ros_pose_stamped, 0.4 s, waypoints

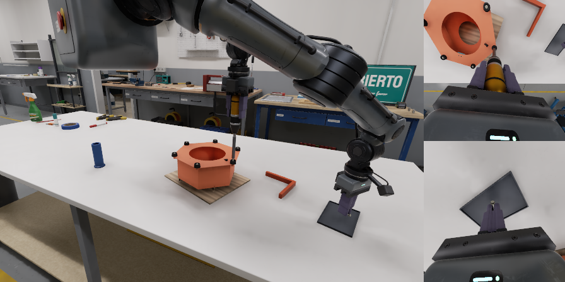R 510 -481 801, 1 5 -100, -97 26 0, 3. L 354 -140 1064, 0 0 -100, 26 -97 0, 35. Base. Camera -178 -644 1221, 61 72 -33, 77 -64 2
right_pose: {position: {x: 0.5101, y: -0.4807, z: 0.8008}, orientation: {x: -0.608, y: 0.793, z: 0.015, w: 0.020}}
right_gripper: {position: 0.0026}
left_pose: {position: {x: 0.3537, y: -0.1405, z: 1.0642}, orientation: {x: 0.992, y: 0.130, z: 0.000, w: 0.000}}
left_gripper: {position: 0.0355}
base: {forward: 0.0000, left: 0.0000, turn_left: 0.000}

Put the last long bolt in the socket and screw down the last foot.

right_pose: {position: {x: 0.5103, y: -0.4808, z: 0.8009}, orientation: {x: -0.608, y: 0.793, z: 0.015, w: 0.021}}
right_gripper: {position: 0.0002}
left_pose: {position: {x: 0.3537, y: -0.1405, z: 1.0580}, orientation: {x: 0.992, y: 0.130, z: 0.000, w: 0.000}}
left_gripper: {position: 0.0000}
base: {forward: 0.0001, left: -0.0001, turn_left: 0.000}
